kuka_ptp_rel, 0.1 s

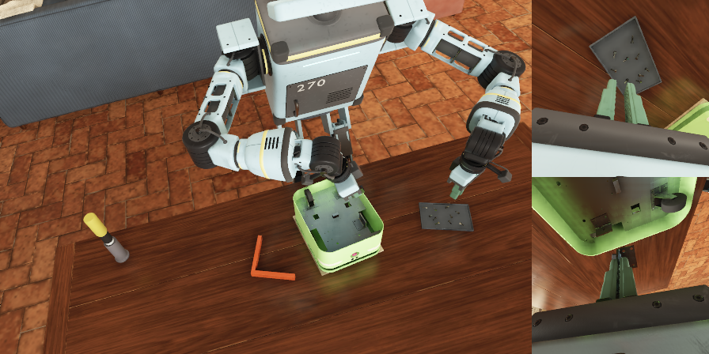R joints 110 32 -85 98 101 -72 -25, 493 -49 984, -5 42 -91, -100 0 6, 1. L joints 85 48 -68 98 76 -89 -109, 507 264 861, -1 -9 -100, 44 -90 8, 14. Torso joints 437. Base. Camera 1095 -323 1862, -64 5 -77, 23 97 -13

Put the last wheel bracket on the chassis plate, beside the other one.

R: PTP_REL {A1 0.86, A2 -0.31, A3 -0.80, A4 -0.75, A5 -0.07, A6 -1.32, A7 6.46}
R: GRIP(0.4)
L: PTP_REL {A1 -0.35, A2 -0.55, A3 -0.92, A4 -1.16, A5 -1.53, A6 0.20, A7 -1.26}
